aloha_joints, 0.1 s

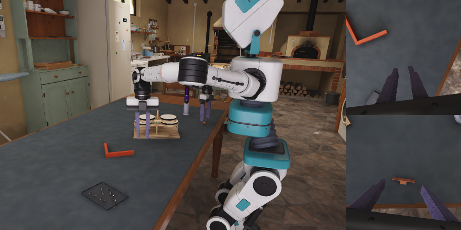R joints 101 82 -119 125 -100 74 -127, 330 -363 806, 0 0 -100, -18 -98 0, 94. L joints 115 58 -120 101 101 -80 153, 460 330 907, 0 0 -100, -91 -42 0, 27. Torso joints 325. Base. Camera 24 1240 1311, 30 -91 -29, -94 -33 4
[2.008, 1.021, -2.091, 1.759, 1.768, -1.393, 2.667, 0.21, 1.759, 1.439, -2.083, 2.178, -1.739, 1.295, -2.210, 0.73, 0.325, 0.000, 0.000, 0.000]

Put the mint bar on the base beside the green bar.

[2.008, 1.021, -2.091, 1.759, 1.768, -1.393, 2.667, 0.21, 1.757, 1.438, -2.083, 2.177, -1.741, 1.292, -2.210, 0.67, 0.325, 0.000, 0.000, 0.000]
